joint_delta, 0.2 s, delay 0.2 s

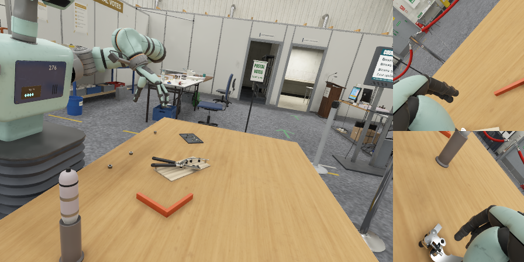R joints 3 32 53 99 112 -131 -7, 317 -540 50, -4 4 -100, 88 48 -2, 25, tips 13 13 105, 13 65 105, 5 37 62. L joints 106 53 -68 121 108 -113 128, 464 55 297, 0 0 -100, -100 0 0, 81, tips 13 10 103, 18 -89 104, 3 -90 105. Torso joints 205. Base. Camera 746 -626 449, -16 94 -30, 97 21 14

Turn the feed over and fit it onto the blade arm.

R513439497522442509480501t500500500i500500500m500500500 L500499500500500500501500 B500500500
